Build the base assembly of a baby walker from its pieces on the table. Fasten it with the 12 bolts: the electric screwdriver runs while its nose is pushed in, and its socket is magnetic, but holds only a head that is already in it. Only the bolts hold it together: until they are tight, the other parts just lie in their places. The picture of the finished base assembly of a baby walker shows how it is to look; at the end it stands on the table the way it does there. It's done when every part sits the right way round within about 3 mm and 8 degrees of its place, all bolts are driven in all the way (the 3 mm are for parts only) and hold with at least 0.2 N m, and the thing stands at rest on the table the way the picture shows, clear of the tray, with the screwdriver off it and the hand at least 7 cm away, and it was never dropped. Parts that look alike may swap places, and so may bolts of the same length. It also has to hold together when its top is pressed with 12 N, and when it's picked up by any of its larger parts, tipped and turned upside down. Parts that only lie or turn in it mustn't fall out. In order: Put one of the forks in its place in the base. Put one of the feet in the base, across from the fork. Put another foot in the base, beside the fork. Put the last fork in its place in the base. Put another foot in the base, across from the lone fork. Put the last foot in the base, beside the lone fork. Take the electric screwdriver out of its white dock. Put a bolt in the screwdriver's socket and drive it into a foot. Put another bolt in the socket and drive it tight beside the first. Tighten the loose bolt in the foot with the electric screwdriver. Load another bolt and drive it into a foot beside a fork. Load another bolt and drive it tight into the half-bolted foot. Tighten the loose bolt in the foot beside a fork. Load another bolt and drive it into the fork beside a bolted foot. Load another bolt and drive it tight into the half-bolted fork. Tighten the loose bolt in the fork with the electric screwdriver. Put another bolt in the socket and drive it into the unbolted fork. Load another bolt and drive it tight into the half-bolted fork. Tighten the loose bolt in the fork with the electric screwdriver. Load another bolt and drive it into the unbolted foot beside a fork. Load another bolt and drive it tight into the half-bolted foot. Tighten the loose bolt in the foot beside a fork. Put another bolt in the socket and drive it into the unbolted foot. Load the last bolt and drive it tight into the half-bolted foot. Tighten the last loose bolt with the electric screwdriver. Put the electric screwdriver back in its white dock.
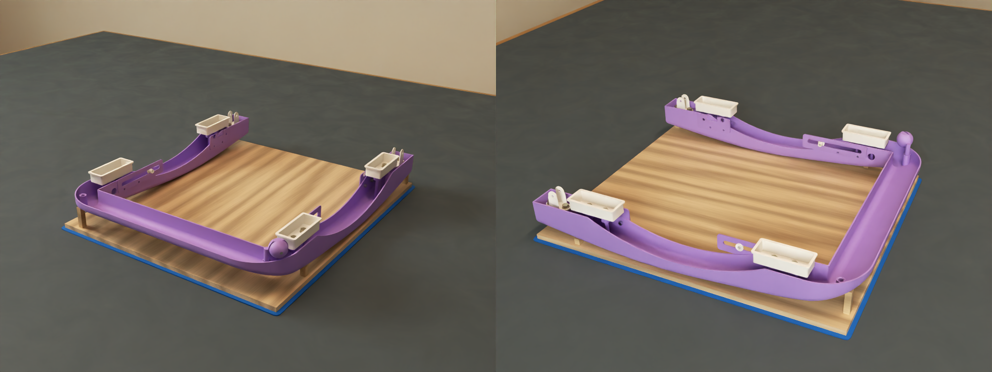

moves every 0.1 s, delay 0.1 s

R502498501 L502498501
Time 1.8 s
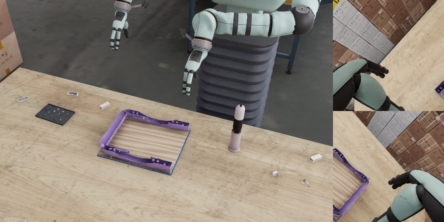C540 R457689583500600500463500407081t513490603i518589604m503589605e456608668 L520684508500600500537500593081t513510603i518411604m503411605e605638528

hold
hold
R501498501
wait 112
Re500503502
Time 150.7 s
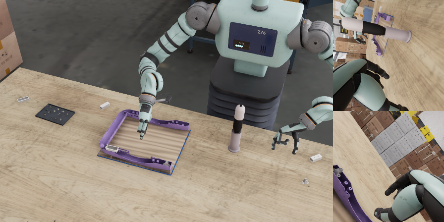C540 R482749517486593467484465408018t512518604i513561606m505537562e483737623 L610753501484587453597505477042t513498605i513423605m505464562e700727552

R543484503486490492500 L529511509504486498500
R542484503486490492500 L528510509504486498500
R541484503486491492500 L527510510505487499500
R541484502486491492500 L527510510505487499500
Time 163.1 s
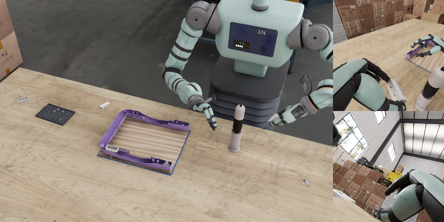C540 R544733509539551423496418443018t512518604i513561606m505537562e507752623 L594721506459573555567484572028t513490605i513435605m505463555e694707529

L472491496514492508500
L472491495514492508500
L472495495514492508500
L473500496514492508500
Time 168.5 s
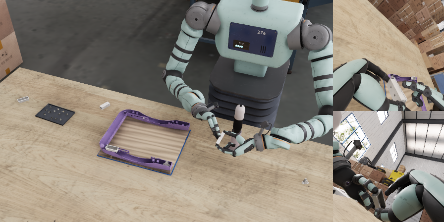C540 R547738503539552424498418443018t512518604i513561606m505537562e508752616 L551740498420501559552451570028t513490605i513435605m505463555e658738532

R501500499
hold
Ri500498500
Rt500504501i500493500
hold
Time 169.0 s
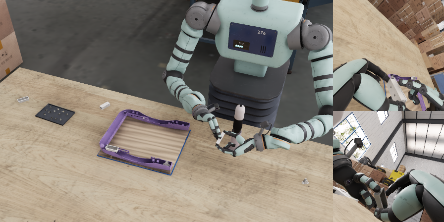C540 R548739502539552424498418443017t512518604i513560606m505537562e509752616 L551740498420501559552451570028t513490605i513435605m505463555e658738532

Rt500505500i500493499
Rt500506500i500493500
Rt500505500i500497500
Rt500501499i500498499
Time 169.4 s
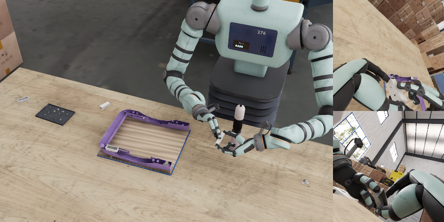C540 R548739502539552424498418443009t512523605i513553606m505537562e509752616 L551740498420501559552451570028t513490605i513435605m505463555e658738532

Rt501505498i501494497m500500499
Rt501506498i501493498m500500497
Rt501507498
R501498501m500500497
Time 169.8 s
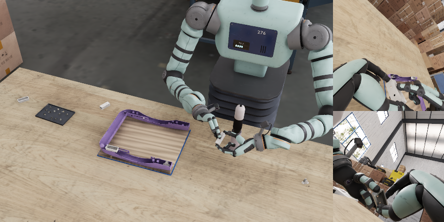C540 R548739502539552424498418443005t513526604i513550605m505537560e509752616 L551740498420501559552451570028t512490605i513436605m505463555e658738532

Rm500500497 Lt502493499
Ri501496499
Rm500500497
Rt500503500
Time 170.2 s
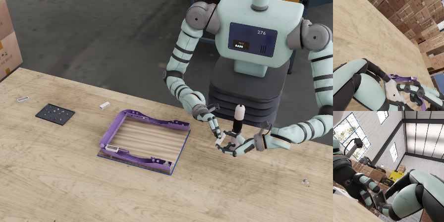C540 R548739502539552424498418443003t513528603i513549605m505537557e509752615 L551740498420501559552451570028t512490604i513436605m505463555e658738532

Lt501493500
Ri500496499
Rt500504499i500495499
hold
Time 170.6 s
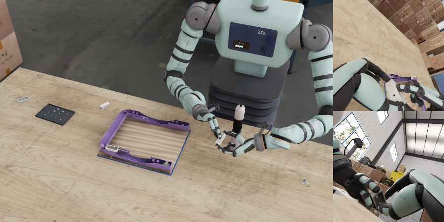C540 R548739502539552424498418443002t513528604i513549605m505537555e509752615 L551740498420501559552451570028t512490604i513436605m505463555e658738532

Ri501495499
Rt500502500
Lt503493499
Rt500501500i501495499
Rt500501500 Lt503493500
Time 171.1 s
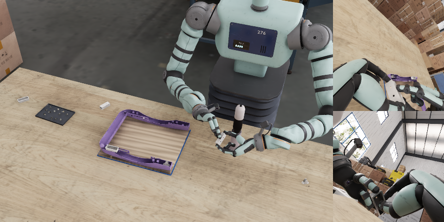C540 R548738502539552424498418443000t513532603i514547605m505537555e509752615 L551740498420501559552451570028t512490604i513436605m505463555e658738532

Rt500502500
hold
Ri501495498
hold
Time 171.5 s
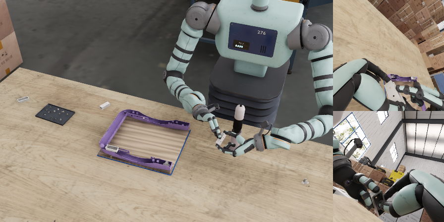C540 R548738502539552424498418443000t513533603i514546605m505537555e509752615 L551740498420501559552451570028t512490605i512436605m505463555e658738532

hold
Rt500502499 Li500505499
hold
hold
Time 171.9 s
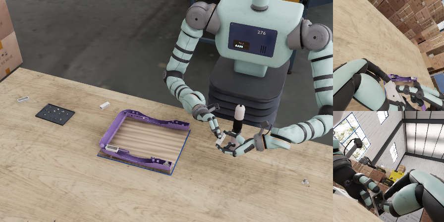C540 R548739502539552424498418443000t513533603i514546605m505537555e509752615 L551740498420501559552451570028t512490605i512436605m505463555e658738532

hold
Lt502496500i501503500
Lt500499500i500501500
Lt500501500i500499500
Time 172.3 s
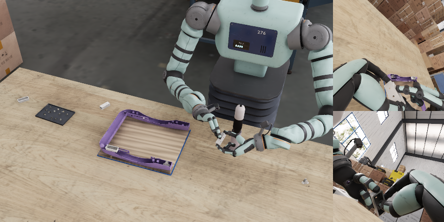C540 R548739502539552424498418443000t513534603i514546605m505537555e509752615 L551740498420501559552451570029t512490605i512436605m505463555e658738532

Lt500501500i500498500
Ri500496499 Lt500502500i500498500
Lt500502500i500497500
Lt501507500i500491500m500500502
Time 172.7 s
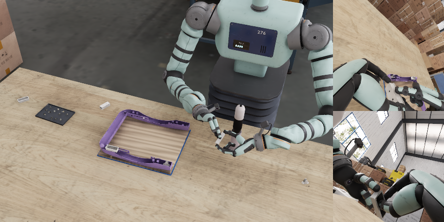C540 R548739502539552424498418443000t513533603i514544604m505537555e509752615 L551740498420500559552451570032t512493605i512434605m505463555e658738532

Lt501507500i501490500m500501505
Rt500503499 Lt501504500m500500505
Lm500500505
L501499500t500499500
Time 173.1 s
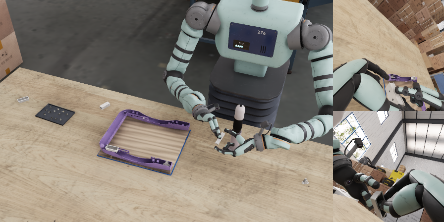C540 R548739502539552424498418443000t513533603i514544605m505537555e509752615 L551740498420501559552451570043t513499605i512424605m505463560e658738532

R500498502 L502498499
R499497503 L505498497
R497496505 L509498495
R495495507501501501500 L514499492
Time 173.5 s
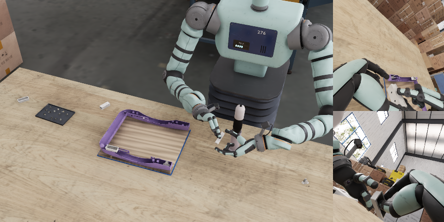C540 R548738502539552424498418443000t513533603i514544605m505537555e509752616 L552740497420501559552451570042t513498605i513424605m505463562e659738532

R492496507503502503500 L519499490
R489498505505504504500 L523498490m500500501
R486502503507506506500 L527496490
R484505501510507508500 L529496491
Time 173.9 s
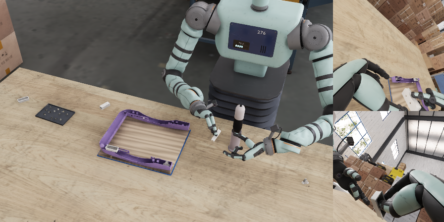C540 R544738504535557425499421439000t513533603i514544605m505537555e508752618 L560740493419501559551451570042t513498605i513424605m505463562e664737532

R482506500511508509500 L529496492
R480506499512509509500 L525496494
R480506498512510509500 L518496496e508499503
R479507498512510510500 L512497498
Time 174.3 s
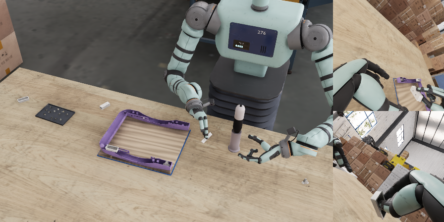C540 R536741504519572433501432427000t513533603i514544605m505537555e510753617 L572738489419501559551451570042t513498605i513424605m505463563e671734533

R479507498512509510500t501503499 L506498500
R478507499512509509500
R479507499512509509500
R480506499512509510500
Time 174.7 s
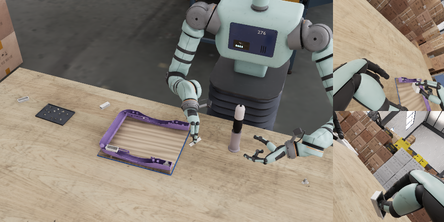C540 R526746504499584446499446416000t513534603i514544605m505537555e512753612 L575738488420501559551451570042t513498605i513424605m505463563e673734534

R480506499512509510500
R480508498512509510500 L500498501
R480508498513509510500
R480508498513510510500e497492481
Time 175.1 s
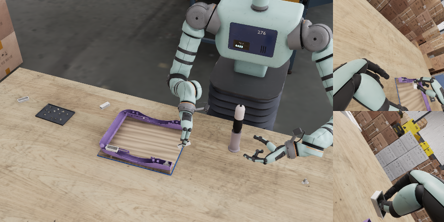C540 R516750503480591464494462408000t513534603i514544605m505537555e513752605 L575738488420500559552451570042t513498605i513424605m505463563e673734534

R481508498512510509500e492490482
R480507498511509509500
R479507498512509510500
R479507498512509510500
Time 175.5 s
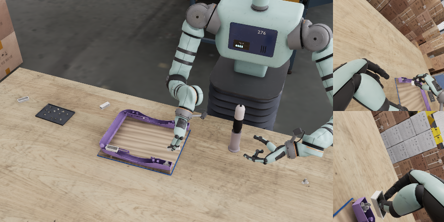C540 R506754502463592485484478404000t513534603i514544605m505537555e512748598 L575738488420501559552451570042t513498605i513424605m505463563e673734534

R479507499512509509500e494489482
R480508500511508509500
R482510499510507508500e495490486
R487510499508506506500
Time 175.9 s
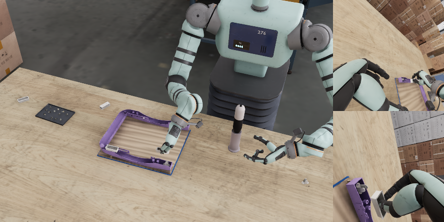C540 R496758502450586508473493404000t513534603i514544605m505537555e511744590 L575738488420500559552451570042t513498605i513424605m505463563e673734534

R491509500505504504500
R495507500503502503500i500498499
R498504500
R500502500
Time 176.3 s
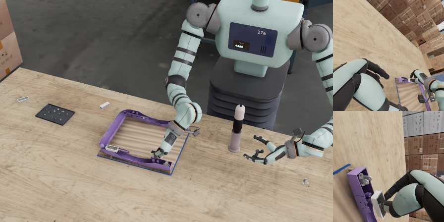C540 R492763502444581519467500406000t513534603i514544604m505537555e511742587 L575738488420500559552451570042t513498605i513424605m505463563e673734534

hold
hold
hold
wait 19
Rt500502500i500499500
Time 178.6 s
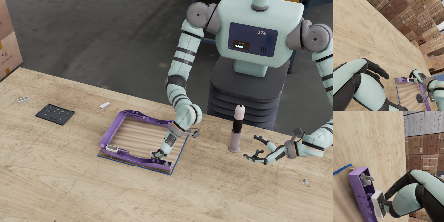C540 R492764502444581519467500406000t513534603i514544604m505537555e511742587 L575738488420500559552451570042t513498605i513424605m505463563e673734534

Rt500501500i500499500
Rt500499500i500501500
Rt500498500i500501500
Rt500497500i500502500
